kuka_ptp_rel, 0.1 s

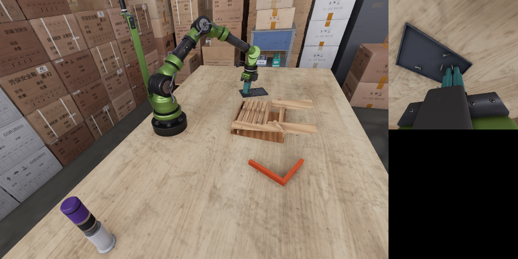R joints -24 52 -29 78 13 71 33, 502 74 22, -4 10 -99, -92 -40 0, 6. Camera -134 -724 504, 27 76 -60, 91 -40 -10

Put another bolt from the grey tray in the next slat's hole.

PTP_REL {A1 -0.18, A2 -1.51, A3 -1.09, A4 -0.13, A5 -0.64, A6 2.44, A7 -0.47}
GRIP(0.1)
